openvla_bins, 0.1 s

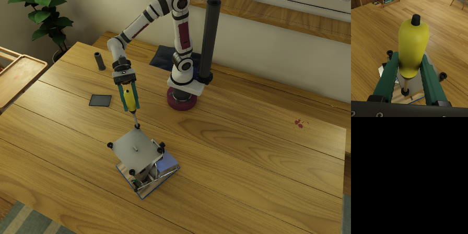R -162 -38 871, 25 97 -8, -96 23 -14, 33. Camera 1054, -1 -56 -83

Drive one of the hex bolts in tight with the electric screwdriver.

128 128 129 128 128 128 0
